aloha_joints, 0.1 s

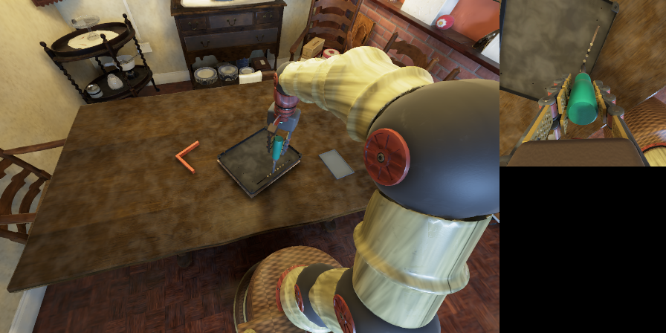R joints 5 -8 26 101 0 60 35, 497 -35 960, 1 0 -100, -64 -77 -1, 34. Torso joints 51. Base. Camera 45 175 1532, 56 -13 -82, -22 -97 0
[0.079, -0.133, 0.453, 1.758, 0.006, 1.049, 0.611, 0.25, 0.051, 0.000, 0.000, 0.000]

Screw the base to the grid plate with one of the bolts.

[0.077, -0.135, 0.445, 1.753, 0.006, 1.064, 0.517, 0.00, 0.051, 0.000, 0.000, 0.000]
